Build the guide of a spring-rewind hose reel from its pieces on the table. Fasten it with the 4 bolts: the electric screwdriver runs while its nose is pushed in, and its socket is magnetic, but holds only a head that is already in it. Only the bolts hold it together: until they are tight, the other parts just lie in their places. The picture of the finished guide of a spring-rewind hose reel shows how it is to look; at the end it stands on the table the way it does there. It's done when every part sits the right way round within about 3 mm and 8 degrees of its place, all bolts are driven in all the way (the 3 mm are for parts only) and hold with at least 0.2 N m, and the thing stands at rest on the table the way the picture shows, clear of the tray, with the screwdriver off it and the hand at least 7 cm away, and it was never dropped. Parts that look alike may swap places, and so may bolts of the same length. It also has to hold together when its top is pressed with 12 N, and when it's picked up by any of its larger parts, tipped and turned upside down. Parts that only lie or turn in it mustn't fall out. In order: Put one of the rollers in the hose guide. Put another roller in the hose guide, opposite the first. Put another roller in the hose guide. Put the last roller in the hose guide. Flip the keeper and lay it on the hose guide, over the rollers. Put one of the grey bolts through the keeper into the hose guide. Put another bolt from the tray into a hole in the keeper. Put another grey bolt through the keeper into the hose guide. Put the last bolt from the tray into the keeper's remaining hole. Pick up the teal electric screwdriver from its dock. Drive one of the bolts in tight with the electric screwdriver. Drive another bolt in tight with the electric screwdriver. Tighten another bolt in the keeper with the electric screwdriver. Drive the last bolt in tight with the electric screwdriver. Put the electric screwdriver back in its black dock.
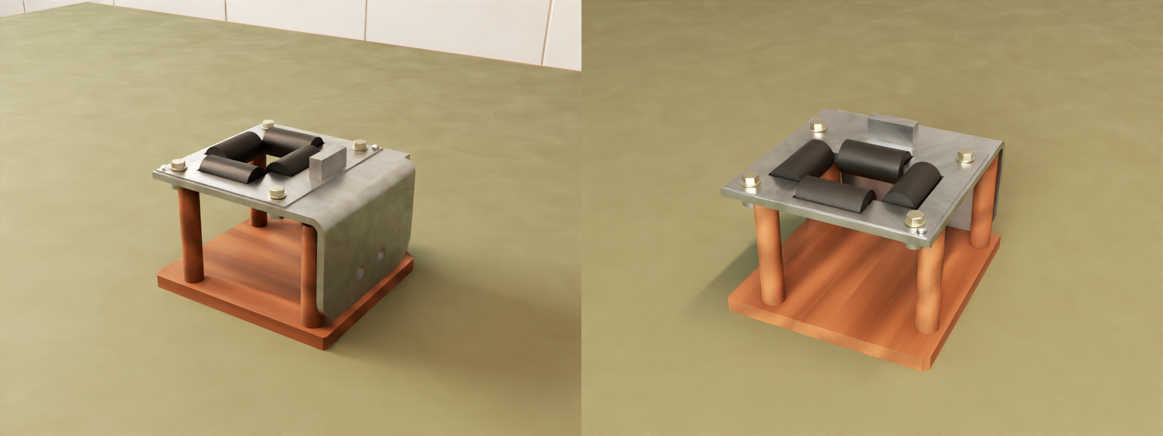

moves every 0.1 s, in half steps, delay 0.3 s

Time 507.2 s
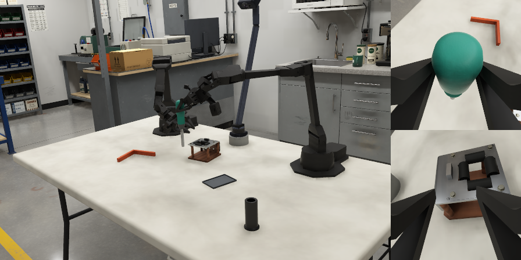C516 R491631690572561466448515416043 L478587621426561527536503593034

R374442554548554554500 L548438355496468513500
R364438547540562560500 L552436359496468513500
R362434543531568560500 L558434362496466513500
R364426538521570562500 L563434361496466513500
R373422537513568556500 L569432361493466513500
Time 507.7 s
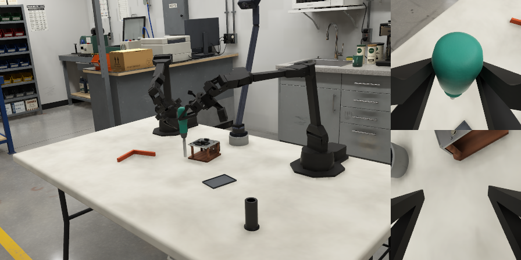C516 R474626704548587488425534444061 L482588592422561510515504599034

R388424534504562551500 L573428363493468513500
R410432527499552541500 L579426365492468511500
R435442521495538531500 L585428368492468511500
R459454514492524520500 L589432372492468511500
R476462508492514511500 L595436378492468511500
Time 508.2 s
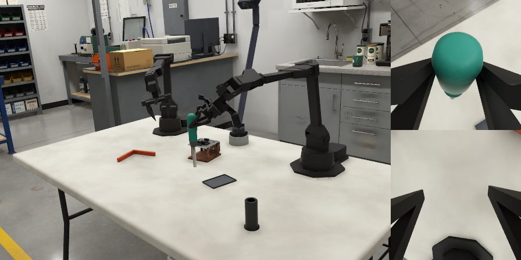C516 R449618713507600497401507491061 L492588564422562493494503600034

L599436385490468510500
L604436389490468510500
R496474499 L607440397489468509500
L611446407489468509500
L606464416492470506500
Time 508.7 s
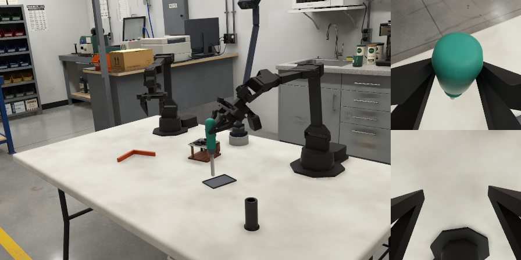C516 R441614716493600498401493508061 L507586538425561477473504596034

L592490424496474504500
L571506438497480503500
L550514454497486503500
L530526471497490503500
L515540484
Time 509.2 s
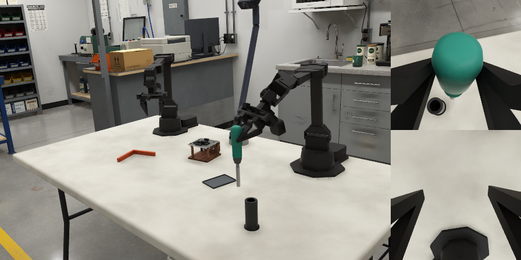C516 R441614716493600498401493508061 L526588519431562462455504589034

L510548493
L507554496
L507560496
L506564494
L504562496
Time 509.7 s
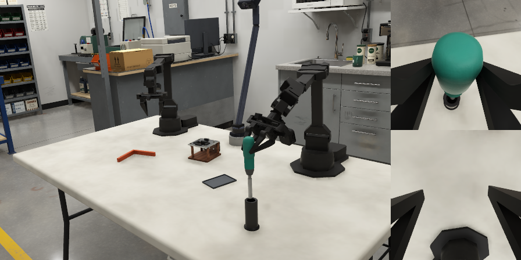C516 R441614716493600498401493508061 L532596513434562458450505586034

L504556496499496501500
L503546494
L503536494
L501526496
L500516497
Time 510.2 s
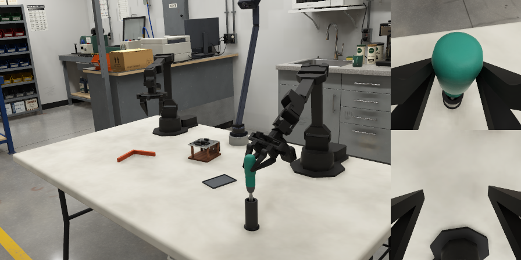C516 R441614716493600498401493508061 L533610513434562458450505586034

L500508497
L500502497
L500498497
hold
hold
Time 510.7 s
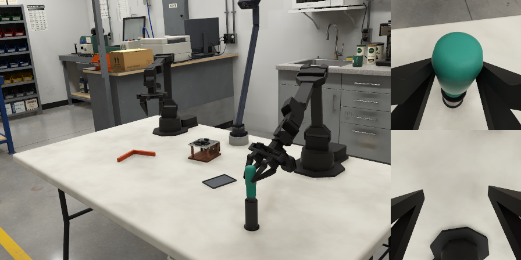C516 R441614716493600498401493508061 L533618513434562458449505586034

hold
hold
hold
hold
hold
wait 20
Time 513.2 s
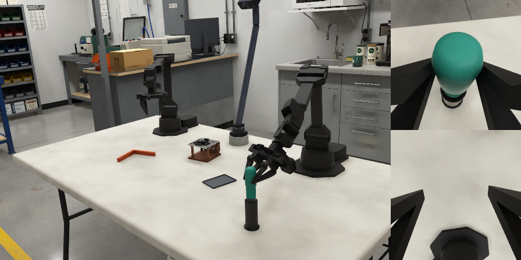C516 R441613716492600498401493508061 L533619513434562458449504586034

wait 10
L498488496497500500526
L497478497496500502500
L497470497494500503500
hold
hold
hold
L497464500
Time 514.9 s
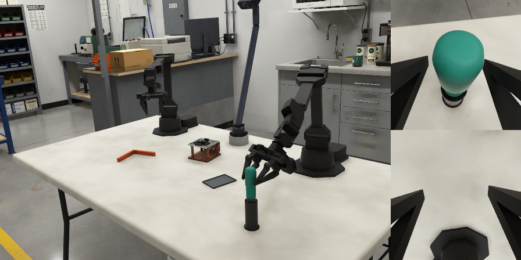C516 R441613716492600498401493509061 L534619513434562458449504586057

L503456503493500504500
L510444510492500506500
L519434515
L530422521492500506500
L537412525
L544400529
L546386530
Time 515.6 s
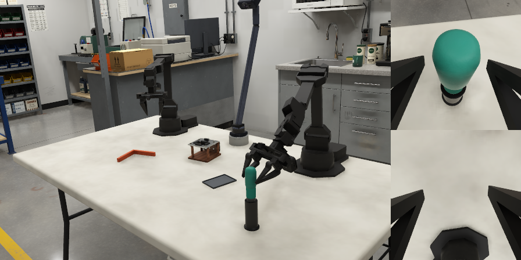C516 R441613716492600498401493509061 L535617514434562458449504586060

L547378531490500504500
L546384530
L543394525
L534410519
L523424514
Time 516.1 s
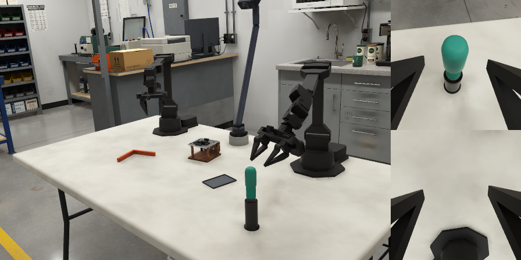C516 R441613716492600498401493509061 L542605518434562458449504586060

L514436508
hold
hold
hold
hold
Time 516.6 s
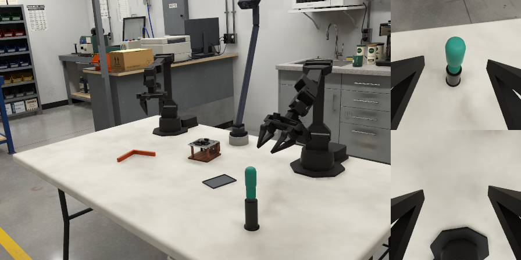C516 R441613716492600498401493509061 L547597521434562458449504586060

hold
hold
hold
hold
hold
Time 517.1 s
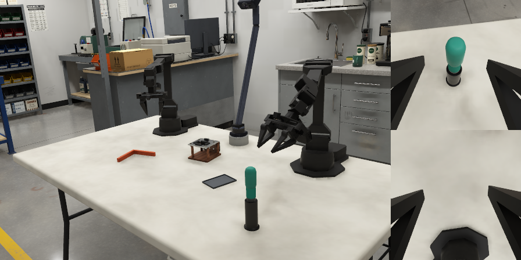C516 R441613716492600498401493509061 L547597521434562458449504586060

hold
hold
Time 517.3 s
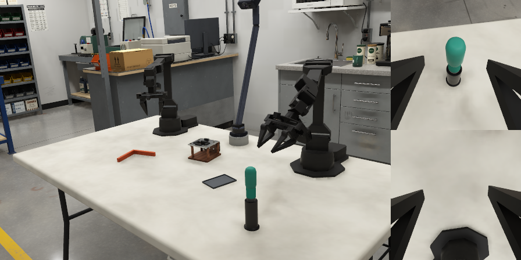C516 R441613716492600498401493509061 L547597521434562458449504586060

hold
hold
hold
hold
hold
hold
hold
hold
hold
hold
hold
hold
hold
hold
hold
hold
hold
hold
hold
hold
hold
hold
hold
hold
hold
hold
hold
hold
hold
hold
hold
hold
hold
hold
hold
hold
hold
hold
hold
hold
hold
hold
hold
hold
hold
hold
hold
hold
hold
hold
hold
hold
hold
hold
hold
R499482499493500502500
hold
hold
hold
hold
R500482500
done
